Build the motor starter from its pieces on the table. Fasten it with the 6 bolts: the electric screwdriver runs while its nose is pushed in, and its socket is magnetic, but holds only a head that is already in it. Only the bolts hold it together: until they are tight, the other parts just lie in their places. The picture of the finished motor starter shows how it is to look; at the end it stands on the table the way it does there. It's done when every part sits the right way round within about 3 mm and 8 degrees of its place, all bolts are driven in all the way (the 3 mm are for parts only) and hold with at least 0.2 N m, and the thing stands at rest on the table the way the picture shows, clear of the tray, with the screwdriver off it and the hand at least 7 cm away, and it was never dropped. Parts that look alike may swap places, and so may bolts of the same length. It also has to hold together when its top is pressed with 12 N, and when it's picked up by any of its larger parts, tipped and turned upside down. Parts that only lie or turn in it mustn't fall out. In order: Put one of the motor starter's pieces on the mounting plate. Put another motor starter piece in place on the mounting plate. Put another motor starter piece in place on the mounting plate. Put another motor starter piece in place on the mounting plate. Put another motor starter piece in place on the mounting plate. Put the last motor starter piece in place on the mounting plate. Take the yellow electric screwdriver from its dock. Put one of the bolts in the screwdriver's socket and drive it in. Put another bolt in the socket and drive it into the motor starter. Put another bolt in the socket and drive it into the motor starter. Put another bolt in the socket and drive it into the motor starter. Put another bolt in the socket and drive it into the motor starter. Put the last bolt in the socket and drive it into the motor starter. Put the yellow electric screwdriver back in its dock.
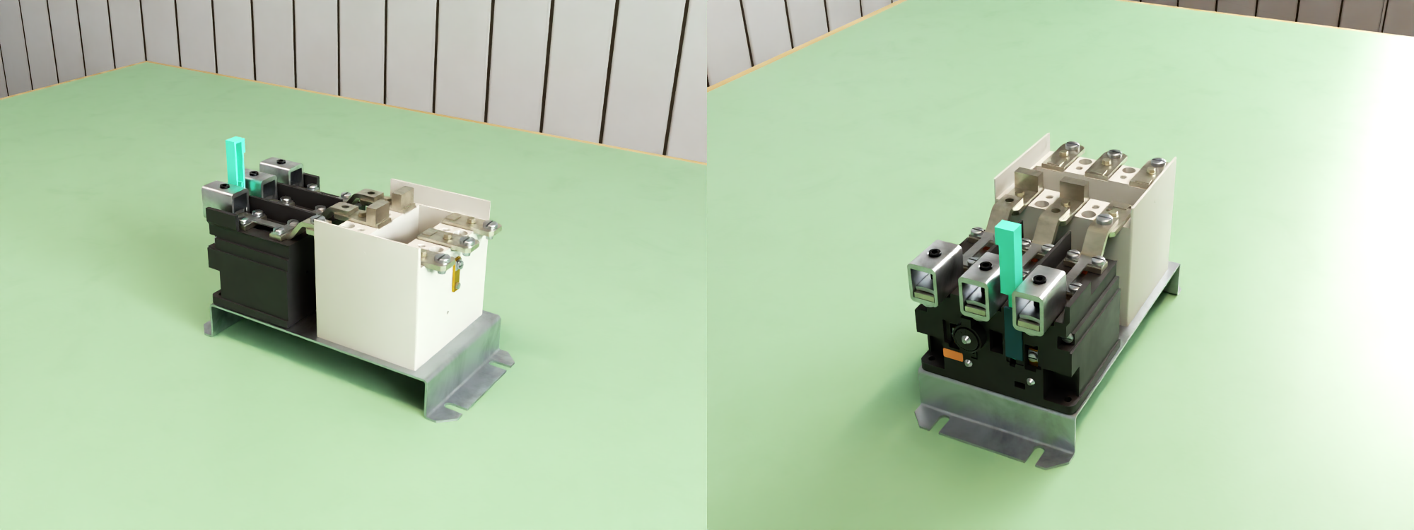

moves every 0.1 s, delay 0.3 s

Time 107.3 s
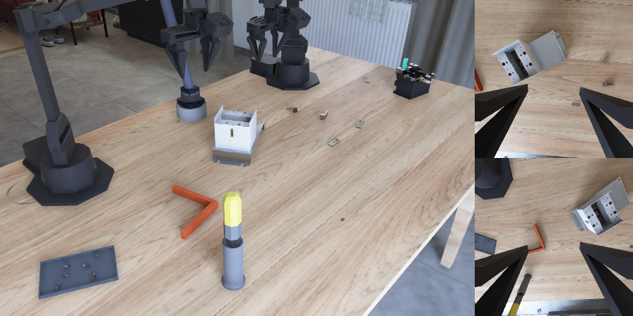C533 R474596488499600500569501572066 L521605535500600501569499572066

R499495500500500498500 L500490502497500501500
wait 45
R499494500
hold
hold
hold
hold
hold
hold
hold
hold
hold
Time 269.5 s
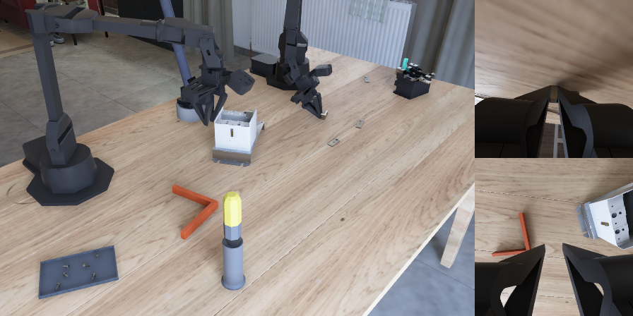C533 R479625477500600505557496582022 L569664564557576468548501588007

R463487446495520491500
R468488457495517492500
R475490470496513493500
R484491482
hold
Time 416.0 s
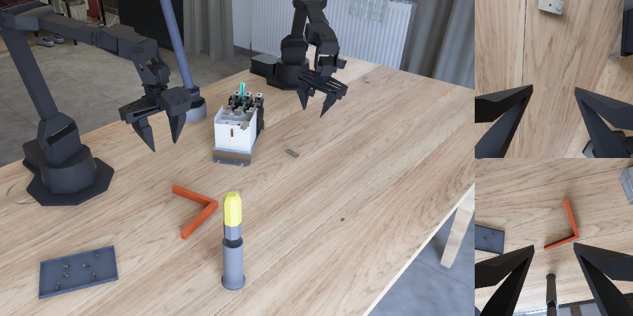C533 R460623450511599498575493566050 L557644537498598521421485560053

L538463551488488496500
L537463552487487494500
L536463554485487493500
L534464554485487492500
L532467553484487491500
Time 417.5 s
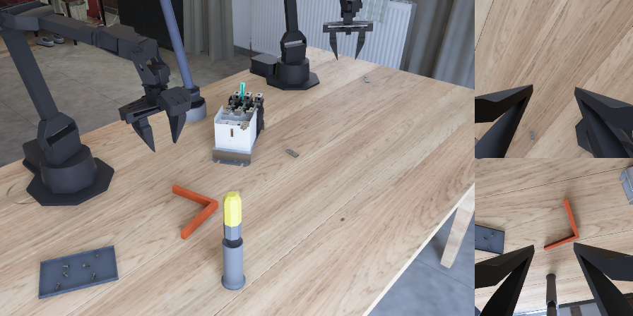C533 R460623450511599498575493566050 L587622583510599494404511527053

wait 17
R504496502500501499500
R509498506502503500500
R518501513504507501500
R530503520507511502500
R536505524508514502500
R537505524508514503500
R534504521507513503500
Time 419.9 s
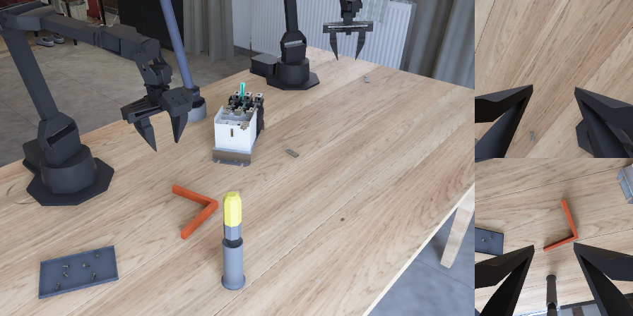C533 R462624452510600500578493562050 L587622583510599493404512527053

R531504520506511503500
R533506522506512503504
R540508527507516504500
R547511532507520505500
R552513534507522505500
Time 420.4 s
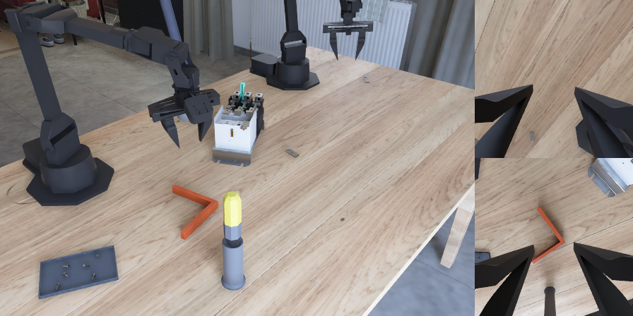C533 R474627460505600508588492546050 L587622583510599493404512527053

R555513535507523505500
R556512536506523504500
R553510534506522503500
R546508530505519502503
R538505526504516501500
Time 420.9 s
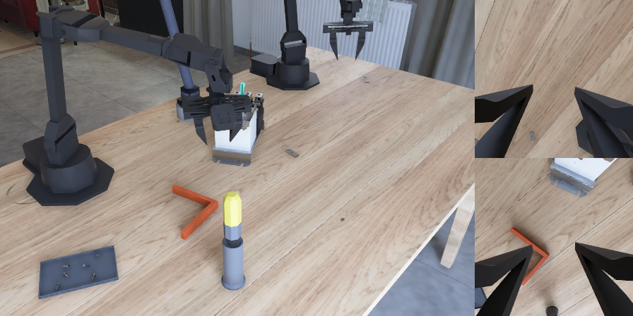C533 R490632470501599516598496519054 L587622583510599493404512527053

R534503523503514500500
R532501522503513500496
R532501521504513499500
R531501521504513499500
R531501520504514499500
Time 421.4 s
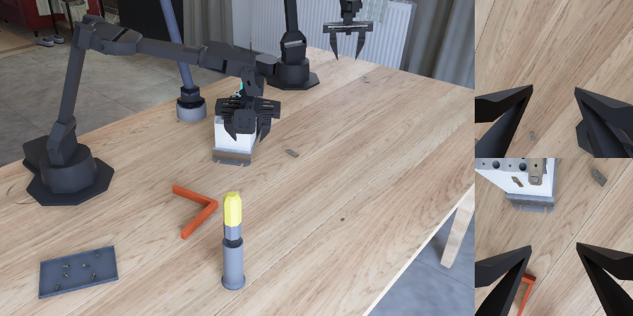C533 R508638482502598522600500490057 L587622583510599493404512527053

R531501520503514498500
R530502522503514498500
R529502523503513498500
R528502523504513499500
R527503523504513499500
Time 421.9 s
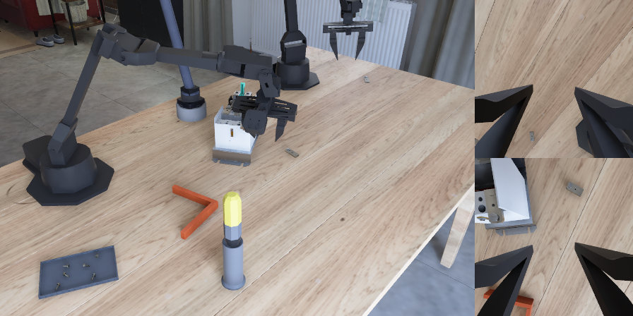C533 R518640488504597525596503473053 L587622583510599493404512527053

R526503523504513499500
R524504524503513499500
R524505526503513499500
R524508528503514499500
R525513532504515499500
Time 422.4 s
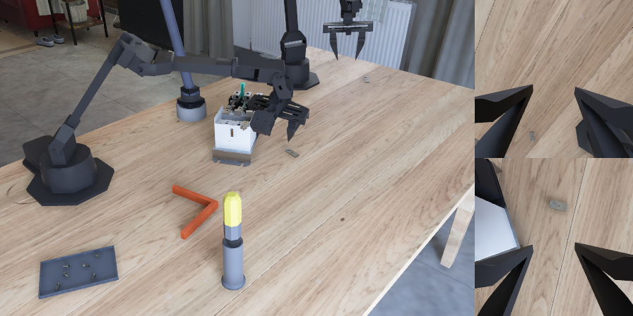C533 R528645497508596528588506454053 L587622583510599493404512527053

R524517533503514500500
R521520530503511500500
R515519524502508500500
R510513515
R507506509500502498500
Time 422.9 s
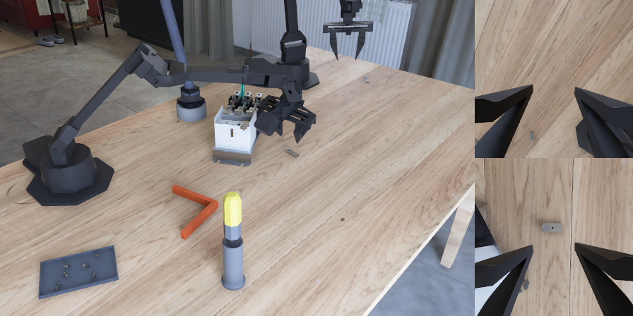C533 R535651506511595529578510438053 L587622583510599493404512527053

hold
hold
hold
R505491502
hold
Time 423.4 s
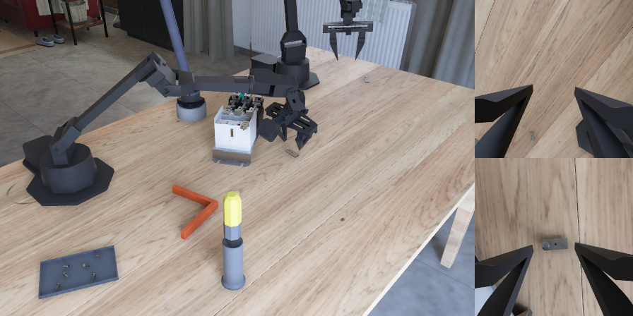C533 R537660511511595529574512434053 L587622583510599493404512527053

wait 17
R505491502
R504493503
R505495504500500498497
R506498506500500498507
R506499507
R505499507499499498500
R504497506
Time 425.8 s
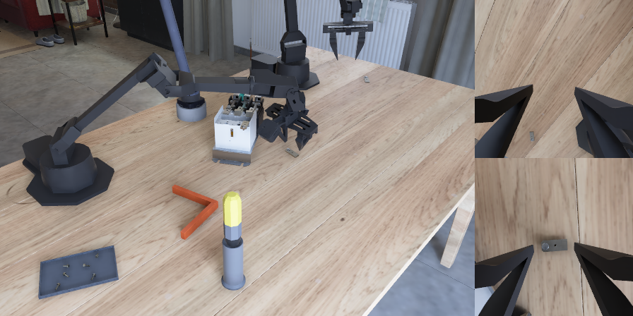C533 R538660512511595529574512434050 L587622583510599493404512527053

hold
hold
hold
hold
hold
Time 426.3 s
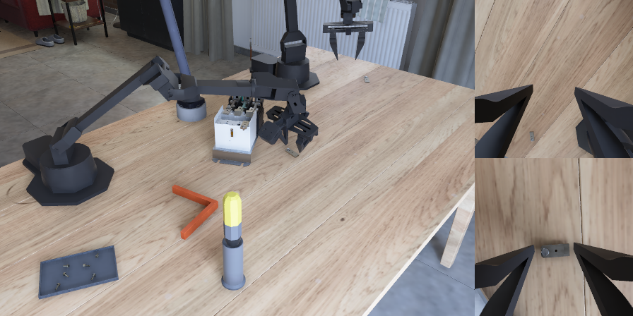C533 R538663513510596528574511434050 L587622583510599493404512527053

hold
hold
hold
hold
hold
hold
hold
R504491502
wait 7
R504491501
R503492500
R503495500
R503497502
R502499502
R502500502
hold
R501498502
hold
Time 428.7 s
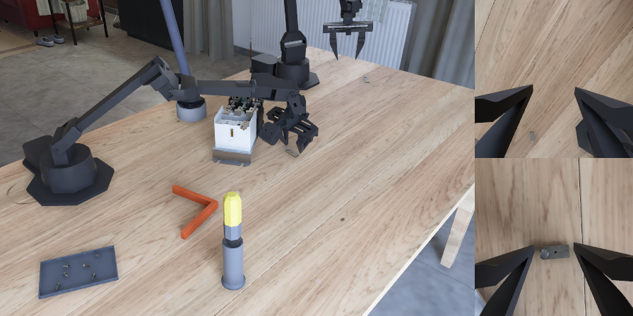C533 R539664513511595528574511434050 L587622583510599493404512527053

R501497502501500499460
R501496502501500499460
R501496502501500499460
R501496502500500499463
hold
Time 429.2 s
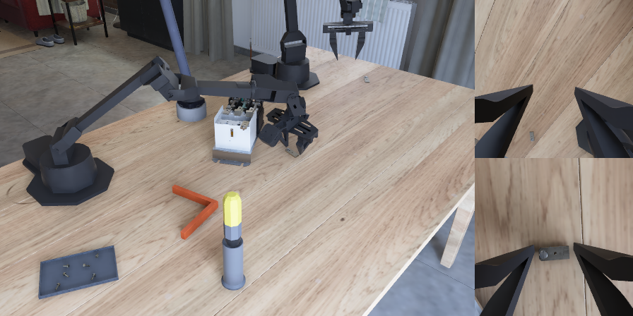C533 R539665513511595528574510434046 L587622583510599493404512527053

hold
hold
hold
hold
hold
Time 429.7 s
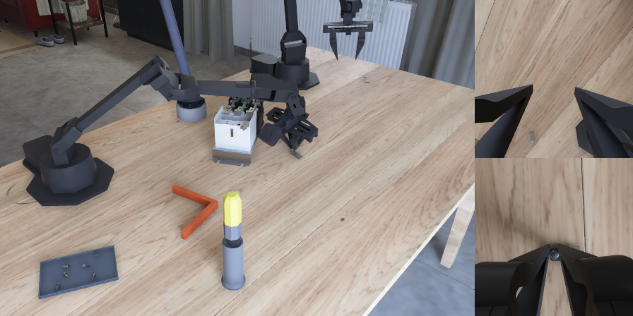C533 R539664514511595528574511434010 L587622583510599493404512527053

hold
hold
hold
hold
hold
hold
hold
R502497499500500499500
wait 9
R501497499500500499540
R501497499500500499540
R501497499500500499540
R502497498500500499535
hold
R502497496
hold
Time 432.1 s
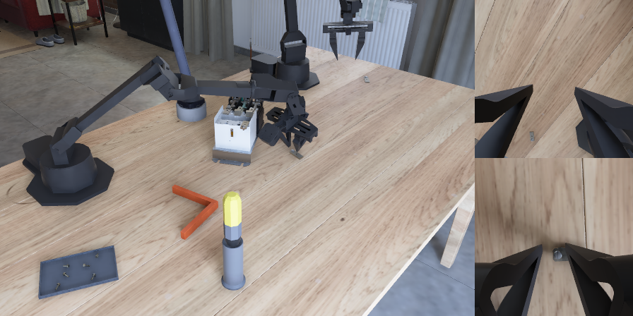C533 R539664515511595529574511434034 L587622583510599493404512527053

hold
R502495496
R504483496499501496500
R505469496500501494500
R504461495500501493500
R503456493500500492500
R503451491
R503450491500500491500
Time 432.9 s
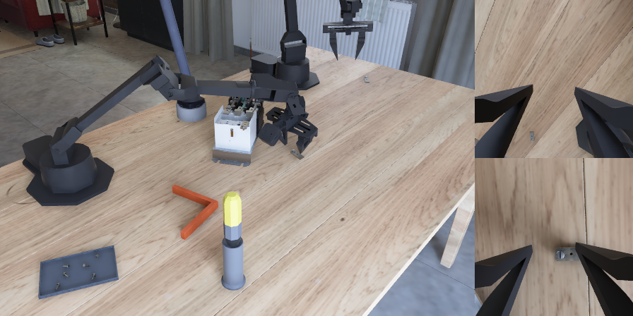C533 R539664515512595529575511434055 L587622583510599493404512527053

R503454491
R502458493500500492500
hold
hold
hold
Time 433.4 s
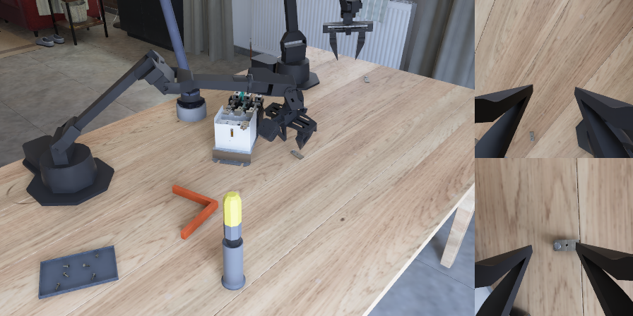C533 R538659512514595528575509434055 L587622583510599493404512527053

hold
hold
hold
hold
hold
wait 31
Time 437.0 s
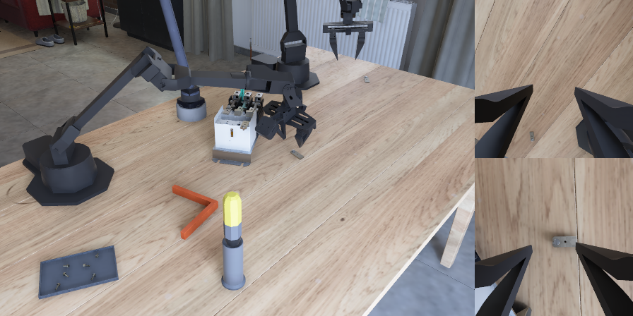C533 R537657511514595528575508434055 L587622583510599493404512527053

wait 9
R505469498
R507466496501502493500
R509466494501503492503
R512476491501504493500
R514486490500505494497
R513493493
R512497497
R509502499
R507501500
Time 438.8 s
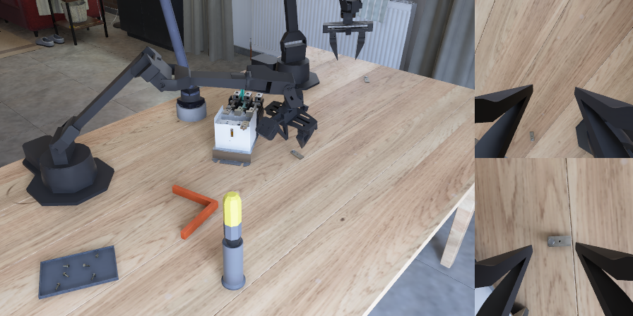C533 R539657509517595527573506432054 L587622583510599493404512527053

hold
hold
hold
hold
hold
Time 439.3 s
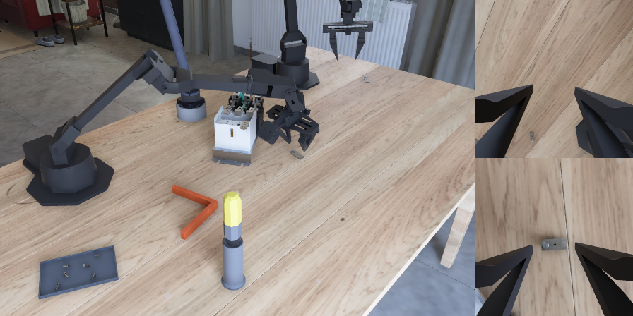C533 R541659509519595527572505431054 L587622583510599493404512527053

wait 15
R503493501500500499503
R502495502500500500500
R502497504500500501494
R503500505500500502500
R504501506500500502500
R504500506500500502500
R504498504500500501500
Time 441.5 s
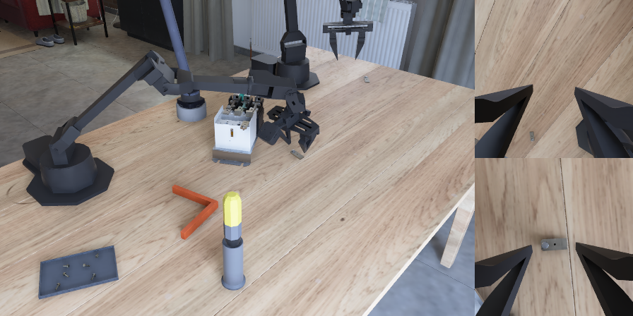C533 R540660509518595526572506431051 L587622583510599493404512527053

hold
R503493503500500499503
R503491502
R503490502500500498496
R504490502
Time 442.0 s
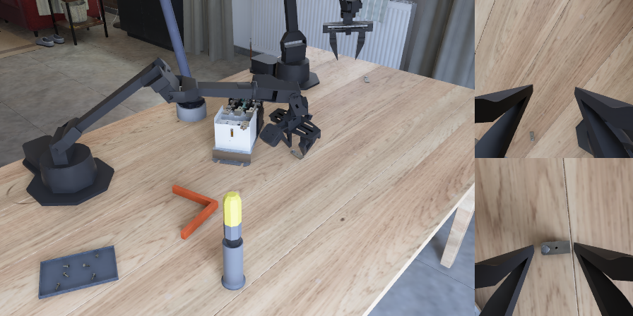C533 R541664510513596526571509431051 L587622583510599493404512527053

hold
hold
hold
hold
hold
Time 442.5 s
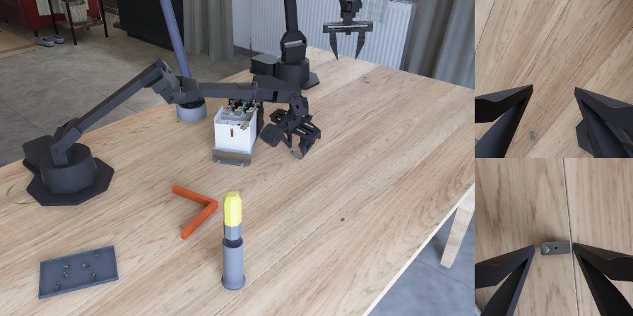C533 R541664510513596526571509430049 L587622583510599493404512527053

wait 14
R504492503
R505493503
R505496504
R504498503501500498460
R503498503501500498460
R503496503501500498460
R502496502501500499460
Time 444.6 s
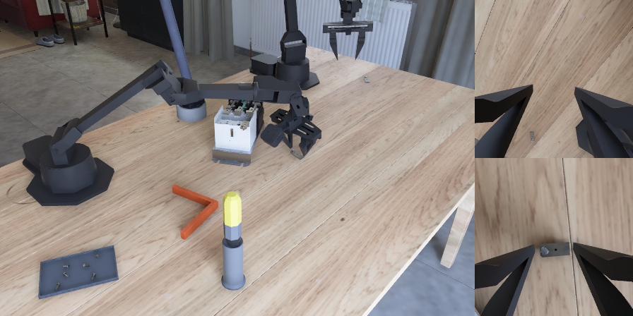C533 R541664510513596526571509430049 L587622583510599493404512527053

R502496501500500499500
hold
hold
hold
hold
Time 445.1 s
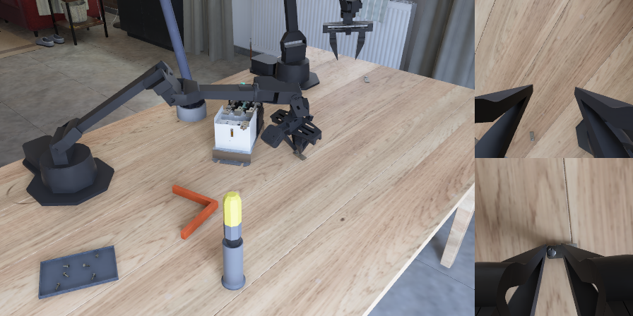C533 R542665511513595527571510431011 L587622583510599493404512527053

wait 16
R502497499500500499540
R502497499500500499540
R502497499500500499540
R502497499500500499537
R502497497499500499500
hold
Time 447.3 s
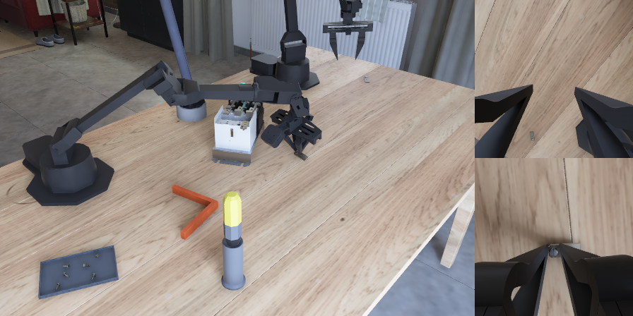C533 R542665511513595527571509431018 L587622583510599493404512527053

hold
hold
R503494495
R504479494499501496500
R505463494500501493500
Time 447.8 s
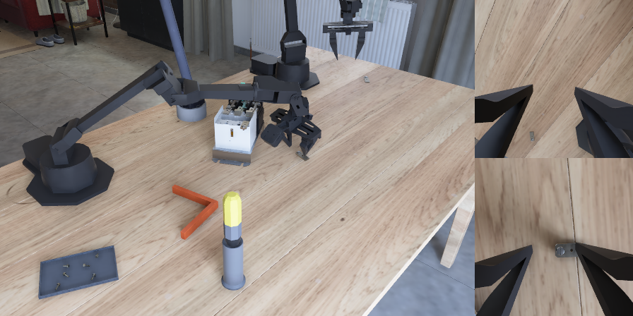C533 R541664512513595527572510431055 L587622583510599493404512527053

R504455493501501492500
R504449492502501490500
R504445491
R503447491502500490500
R502452491501500491500
R502458493
hold
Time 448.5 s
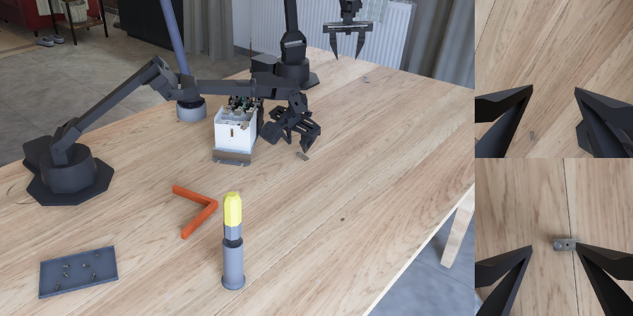C533 R541660510516595527572508431055 L587622583510599493404512527053

hold
hold
hold
hold
R505467499501500493500
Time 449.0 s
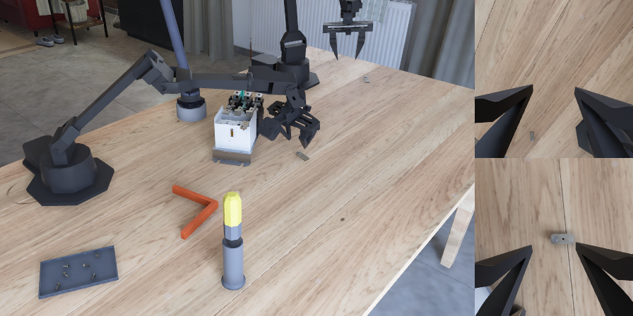C533 R540656508518595527572507431055 L587622583510599493404512527053

hold
hold
hold
R504468499
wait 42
R506466497502501493500
R508464495504503492503
R510464492506504491500
R511468490506505491495
R511483494505504492500
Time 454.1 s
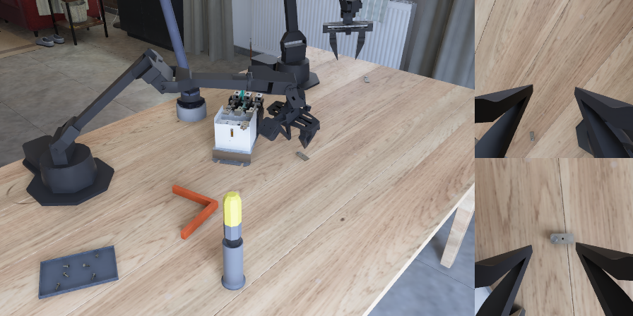C533 R540656508518594528572506431055 L587622583510599493404512527053

R511499500504503495500
R509503504
R507505504
hold
R504498503
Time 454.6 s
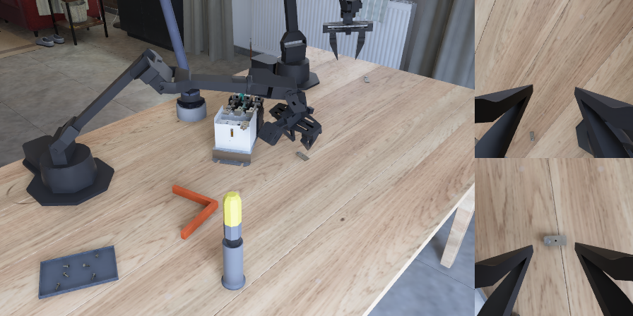C533 R543656506524592532569508428053 L587622583510599493404512527053

R504494503
hold
hold
hold
hold
